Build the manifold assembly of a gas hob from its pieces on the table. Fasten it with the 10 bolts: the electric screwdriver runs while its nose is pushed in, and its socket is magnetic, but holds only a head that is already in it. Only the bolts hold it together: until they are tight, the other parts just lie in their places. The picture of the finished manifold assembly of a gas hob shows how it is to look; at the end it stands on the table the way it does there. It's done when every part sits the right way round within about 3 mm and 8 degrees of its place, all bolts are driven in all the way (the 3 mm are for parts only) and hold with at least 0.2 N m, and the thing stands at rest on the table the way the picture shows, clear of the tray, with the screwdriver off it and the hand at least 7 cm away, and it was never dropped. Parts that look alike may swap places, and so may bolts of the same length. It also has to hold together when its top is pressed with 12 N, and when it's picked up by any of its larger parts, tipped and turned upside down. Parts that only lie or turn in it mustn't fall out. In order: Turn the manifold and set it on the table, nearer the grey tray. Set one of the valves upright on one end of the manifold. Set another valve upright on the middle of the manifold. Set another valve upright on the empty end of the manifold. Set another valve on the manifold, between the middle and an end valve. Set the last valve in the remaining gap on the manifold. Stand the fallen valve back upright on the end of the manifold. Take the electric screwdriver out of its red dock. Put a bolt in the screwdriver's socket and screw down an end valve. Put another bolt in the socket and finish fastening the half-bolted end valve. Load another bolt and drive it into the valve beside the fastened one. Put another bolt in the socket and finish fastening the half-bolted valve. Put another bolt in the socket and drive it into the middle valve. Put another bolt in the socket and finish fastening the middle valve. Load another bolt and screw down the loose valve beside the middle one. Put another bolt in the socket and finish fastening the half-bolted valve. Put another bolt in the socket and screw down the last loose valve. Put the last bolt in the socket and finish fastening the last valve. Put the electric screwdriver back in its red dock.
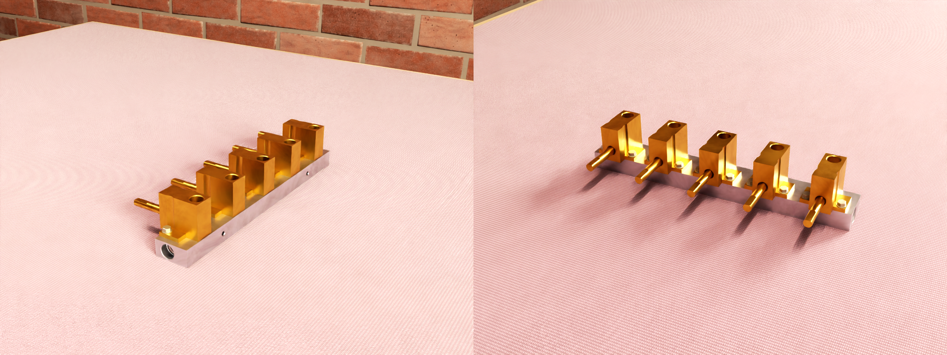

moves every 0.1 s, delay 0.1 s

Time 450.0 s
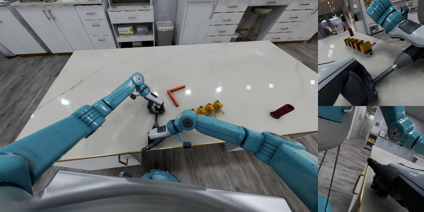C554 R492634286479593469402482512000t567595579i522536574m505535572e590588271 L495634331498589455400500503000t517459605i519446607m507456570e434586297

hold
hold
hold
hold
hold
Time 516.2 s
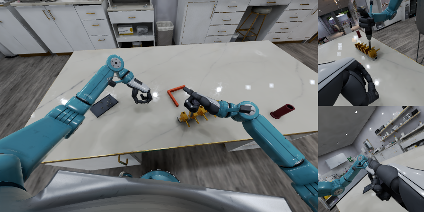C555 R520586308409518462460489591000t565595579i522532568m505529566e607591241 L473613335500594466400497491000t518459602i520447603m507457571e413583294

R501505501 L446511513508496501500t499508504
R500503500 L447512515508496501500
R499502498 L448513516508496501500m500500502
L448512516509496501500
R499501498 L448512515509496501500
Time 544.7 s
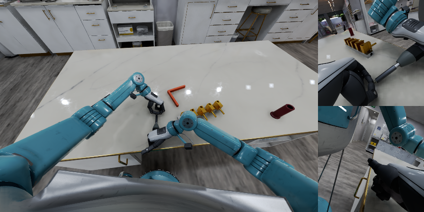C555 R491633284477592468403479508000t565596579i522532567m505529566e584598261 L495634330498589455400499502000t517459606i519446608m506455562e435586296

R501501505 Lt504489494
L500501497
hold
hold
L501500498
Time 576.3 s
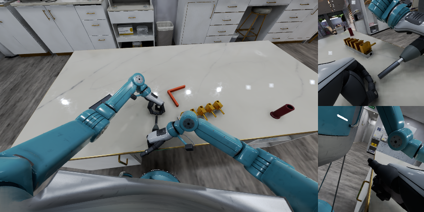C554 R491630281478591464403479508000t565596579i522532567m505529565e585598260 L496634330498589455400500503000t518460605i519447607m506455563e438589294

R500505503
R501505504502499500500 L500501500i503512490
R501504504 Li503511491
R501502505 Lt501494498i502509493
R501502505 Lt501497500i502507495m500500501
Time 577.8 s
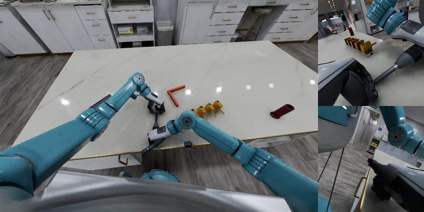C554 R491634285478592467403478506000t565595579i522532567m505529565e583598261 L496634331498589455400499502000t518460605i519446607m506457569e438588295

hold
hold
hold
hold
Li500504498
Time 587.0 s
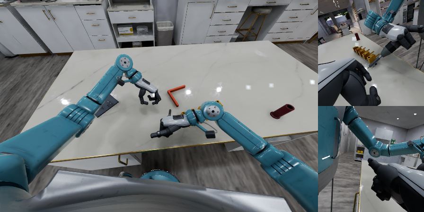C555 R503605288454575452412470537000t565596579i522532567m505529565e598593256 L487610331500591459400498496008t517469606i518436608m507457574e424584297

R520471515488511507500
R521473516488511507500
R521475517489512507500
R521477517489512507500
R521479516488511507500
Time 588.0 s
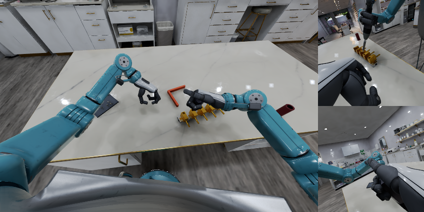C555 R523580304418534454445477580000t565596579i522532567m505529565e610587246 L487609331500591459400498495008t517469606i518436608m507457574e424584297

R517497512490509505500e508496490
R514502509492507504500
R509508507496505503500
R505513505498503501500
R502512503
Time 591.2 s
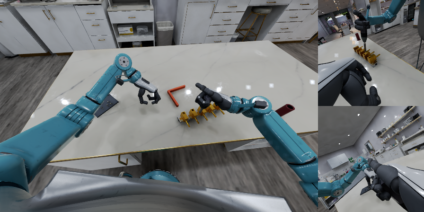C555 R531583311410521462459485590000t565596579i522532567m505529565e610588241 L487609331500591459400498495008t517469606i518436608m507457574e424584297

R504504502500499500500 L486503503502508498500t500504500
R505507503 L477505505504513497500
R505508504499499500500 L471507506505516497500
R503506503 L469508506505518497500e486487506
R501504501500500500500 L469508505505518496500
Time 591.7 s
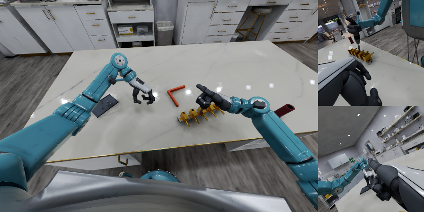C555 R533586312410519461458486590000t565596579i522532567m505529565e609589242 L477612334496593465401502516014t517474606i518432608m507457574e420580298

R500503500 L467509504505518496500e484485505
R500502499 L467509502505518496500e483483505
R499501499 L467508503505518497500e485483505
R498501498 L467508503505518497500e487485505
R498500498 L467508503505518497500
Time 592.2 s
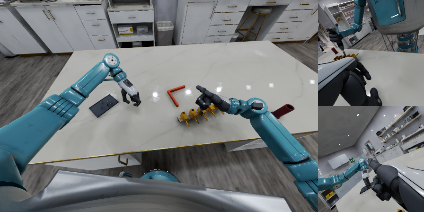C554 R533588312410518461458486590000t565596579i522532567m505529565e608590241 L459617336492597475412505548014t517474606i518432608m507457574e412573301

R499500498 L467508503505518496500e490487503
R501498501498500501500 L468509503505518496500
R504496505496500503500 L467510503505518497500e491487503
R508495510493500506500 L468509504505518497500
R511494513492501507500 L467507505505518496500
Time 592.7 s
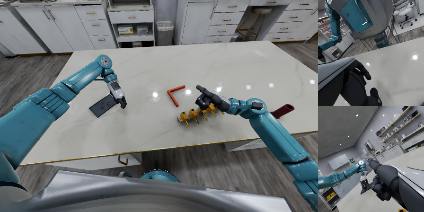C555 R534587313409514460458488590000t565596579i522532567m505529565e607591243 L442622338493599486433505574014t517474606i518432608m507457574e407567302

R513494513492501507500 L468508503505518496500e493491501
R512494512492500506500 L468508503505518497500
R510495511494500505500 L468509503505518497500e493491500
R507497508496500503500 L470509504505518497500
R503498504 L476507503504514497500
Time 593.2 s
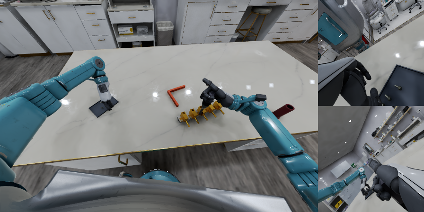C555 R540583319409498460460495591000t565596579i522532567m505529565e606591246 L425626341497600497461502592014t517474606i518432608m507457574e404563302

L483504502503510498500
R500499500 L491502501
hold
hold
hold
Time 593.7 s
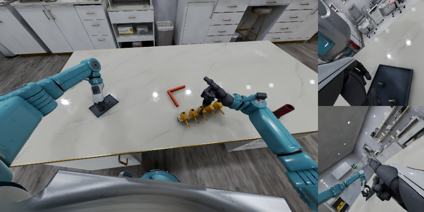C555 R540583320409496460460496591000t565596579i522532567m505529565e606591246 L419628342499600500472500596014t517474606i518432608m507457574e403563302

hold
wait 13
R500500500 L498502500500502500500
R500501500 L496504500500504500500
R500503500 L494507499500505500500
R500503500 L492510498500507500500
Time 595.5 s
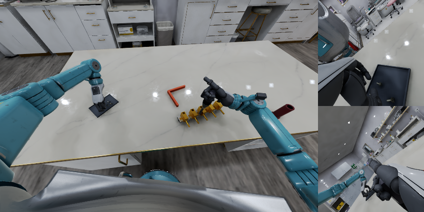C555 R540584320409496460460496592000t565596579i522532567m505529565e605591246 L417629342499600500477500597014t517474606i518432608m507457574e404563302

R500503500 L493510498500506500500
R500503500 L497509499
R500504499 L499507500
R500505499
R500505500 L500502500
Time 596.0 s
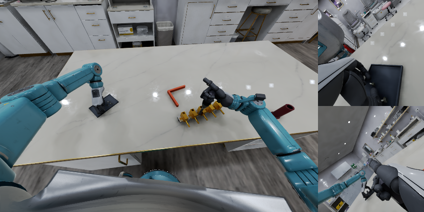C554 R540585320409498460460495591000t565596579i522532567m505529565e605591246 L415633342500600500482500598014t517474606i518432608m507457574e405564302

R499506500
R499506500 Li499500500
R500506500
R501507500
R501507500
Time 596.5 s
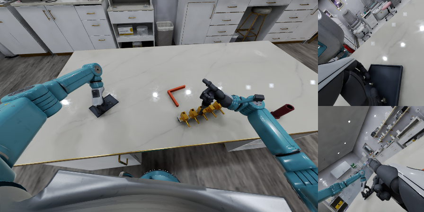C554 R540586320409499460460495591000t565596579i522532567m505529565e605591247 L415634342499600500482500598014t517474606i517433607m507457574e405564302

R500508500
R500508500
hold
hold
hold
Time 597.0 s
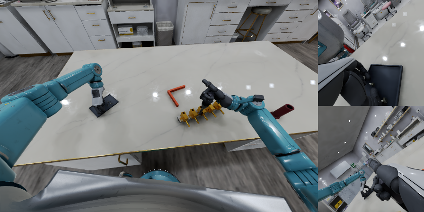C554 R540586320409500460460495591000t565596579i522532567m505529565e605591247 L415634342499600500482500598014t517474606i517433607m507457574e405564302

hold
hold
hold
hold
L500502501i500499501
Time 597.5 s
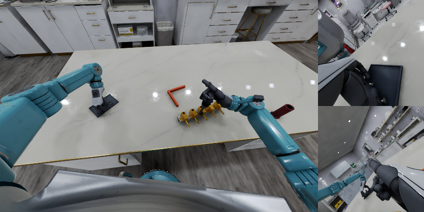C554 R540586320409499460460495591000t565596579i522532567m505529565e605591247 L415633342499600500482500598014t517474606i517433607m507457574e405564302

L500503501
Lt500499500i500500501
Lt500495500i500504501
hold
Li500505500
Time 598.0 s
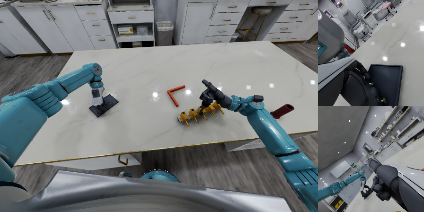C554 R540587320409499460460495591000t565596579i522532567m505529565e605592247 L415633342500600500482500598010t517470606i517434608m507457574e405564303

L500504501501500500500t500498500i500505500
L500503501
L500500501i500499500
L500501501t500500499i500502499
L500505501t501498498i501504498m500500497
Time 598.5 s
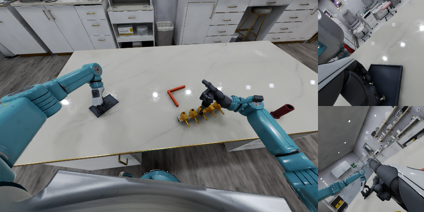C554 R540587319409499459459495591000t565596579i522532566m505529564e605592247 L415634342500600500482500598006t517468606i518438607m507457574e405564302

L500502500t501496498i501506498
Lm500500497
L500504501t499502502i499497503m500500499
Lt499502502m500500502
R500500501500500499500 L500500500i499494503
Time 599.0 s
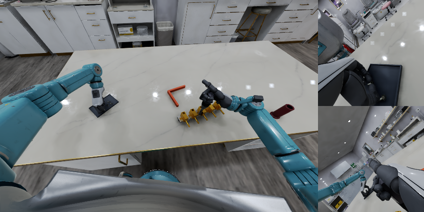C554 R540587320409499460460495591000t565596579i522532566m505529564e605592247 L415634342499600501482499598001t518465605i519443606m507457571e405565302

Lt500503502i499494503
Li499495503m500500502
Li499496503
hold
hold
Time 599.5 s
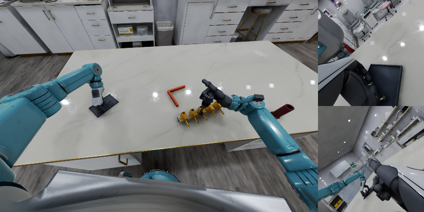C554 R539586320409500460460495591000t565596579i522532566m505529564e605591247 L415633342500600501482499598005t518468607i518439608m507457574e405564302

Lt500497500i500502501
L500503500t500498499i500501500
Lt500496498i500504498m500500498
Lt501495497i501505497m500500497
Lm500500497
R500500500500500499500 L500500500i500503500m500500497
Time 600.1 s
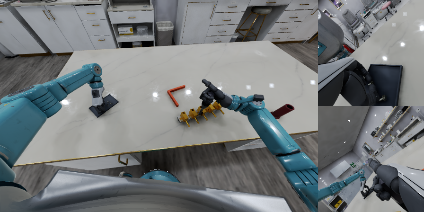C554 R539586320409500460460495591000t565596579i522532566m505529564e605591247 L415634341500600500482499598000t518463605i519443605m507457572e405565302

Lm500500497
Lt500498500i500502500m500500497
Lt500498500i501502500m500500497
Lt500497500i501502500m500500497
Lt500498500i500502500m500500497
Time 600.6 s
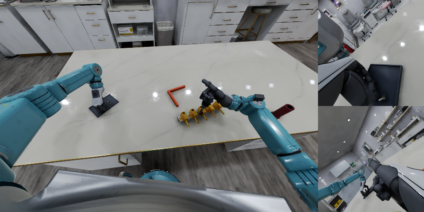C554 R539586319409500460460495591000t565596579i522532566m505529564e605591246 L415634341500600501482499598000t519461604i519445606m507457567e405565302

Lt499502502i499498502m500500497
L500502500i499498501m500499501
Lm500499504
L500503500t500502500i500497501m499500506
Lm499500505
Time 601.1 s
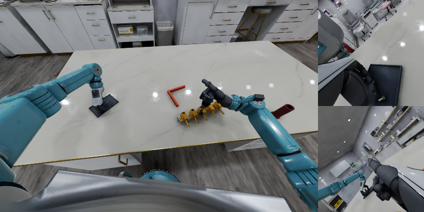C554 R539586320409501460460495591000t565596579i522532566m505529564e605591247 L415634341500600501482499598000t518462606i519445606m507456567e405565302

L500503500
L500503500t500499500i500501501m500500502
L500504500t500496499i500503500m501500500
Lt500494498i500504499m500500497
Li500504499m500500497
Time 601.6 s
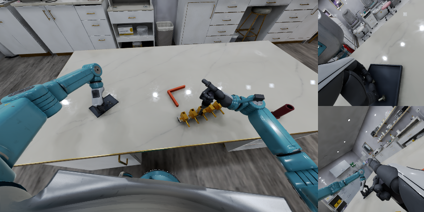C554 R539586320409501460460495591000t565596579i522532566m505529564e605591247 L415634342499600500482500598000t518461605i519446606m507457571e405565302

L500503501m500500497
Lm500500497
Lm500500497
Lm500500497
Lm500500497
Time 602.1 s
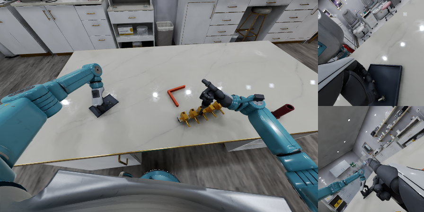C554 R539586320409501460460495591000t565596579i522532566m505529564e605591247 L415634342499600500482500598000t518460605i519446606m506456566e405565302

Lm500499498
Lm500499498
Le505514496
Lt501494497i501505498
L501503499t501491495i501508496m500500501
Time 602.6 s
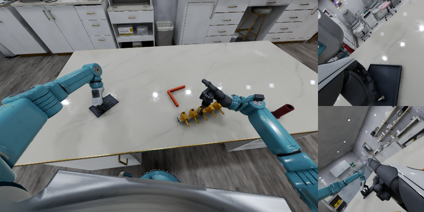C554 R539586320409501459460495591000t565596579i522532566m505529564e605591247 L415634342500600500482499598000t518460605i519446606m506455563e406568301

L500501499
L500498500t501490495i502508496
L499495501t501490495i502509495e496493501
L500490501
L500487500e492489501
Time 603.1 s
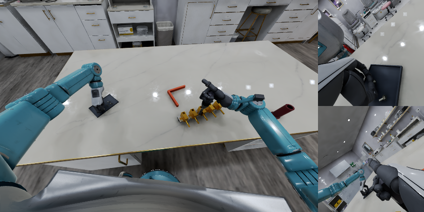C554 R539586319409501460460495591000t565596579i522532566m505529564e605591246 L415632342499600501482499598000t518459605i522446607m506455564e404566301

L500488500i499510494
L500491499t501491495
L501495499t502490494i500511493
L500498500t502489494m500500499
hold
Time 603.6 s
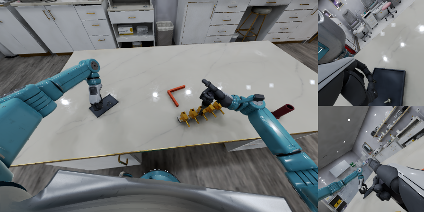C554 R539586319409501460460495591000t565596579i522532566m505529564e605591247 L415628341500600501482499598000t518459605i520446607m506455564e402564301

hold
hold
Li503512492
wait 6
R500499501 L504501500499499500500e501496502
R500498501 L508501500499497501500
R500493501 L515501499498493502500
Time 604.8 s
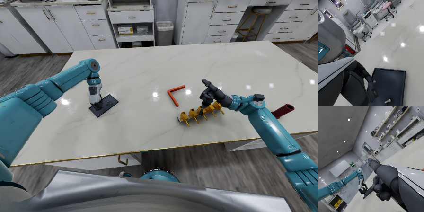C554 R539586320409501460460496591000t565596579i522532566m505529564e606591247 L416628341499600500481500598000t518459605i519446607m506455563e403563301

R500487500501500500500 L522500497497490502500i503512491e506500503
R498480497503499499500 L529501495496486503500
R496478495504498498500 L534502496495484504500
R491478491506496496500 L537503496495483504500
R485481488509493495500 L536502496495483504500
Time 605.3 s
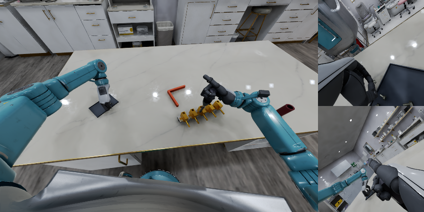C555 R538578318409503458458493590000t564596579i522532566m505529564e608589247 L430628339494600493459504591000t518459605i519446607m506455563e408565303

R480485484512491494500 L535501494495482504500
R479490483514490493500 L535501494495482504500
R478496482515490492500 L535501495495483503500t502490494
R477502482515489492500 L535503496495483503500
R476507481514489492500 L536503496495482504500e511504502
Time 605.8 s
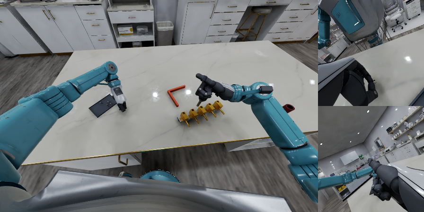C555 R527574309419524446442480579000t564596579i522532566m505529564e606587253 L448629336491598481432508573000t518459605i519446607m506455563e413569304

R476510480515489492500 L537503497495482504500
R477514479515489492500 L537502497495483504500
R478517480515490492500 L537502497495483504500
R478519480515490492500 L537502496495483504500
R477521480515489492500 L537501496495483503500
